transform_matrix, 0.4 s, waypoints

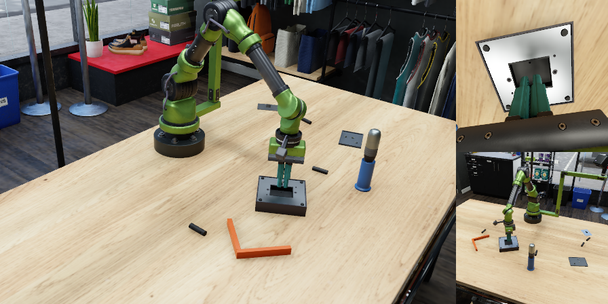R 425 -46 59, 0 -1 -100, -87 -50 0, 6. Camera 931 -1024 732, -51 72 -48, 80 60 5
matrix: 0.500 -0.866 0.005 0.425 -0.866 -0.500 -0.006 -0.046 0.007 -0.001 -1.000 0.059; gripper: 0.006

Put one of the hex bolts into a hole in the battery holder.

matrix: 0.503 -0.864 0.005 0.425 -0.864 -0.503 0.000 -0.046 0.003 -0.004 -1.000 0.044; gripper: 0.000
